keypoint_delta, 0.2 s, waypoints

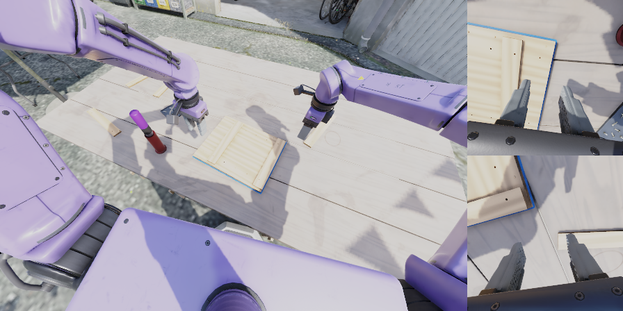R 276 467 386, 0 100 0, 57 0 82, 58. L -132 440 371, 1 100 0, -86 1 50, 41. Base. Camera 1326, 0 86 51, 100 0 0

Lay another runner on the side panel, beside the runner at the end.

R531489518530500488470500513 L500500500 B500500500
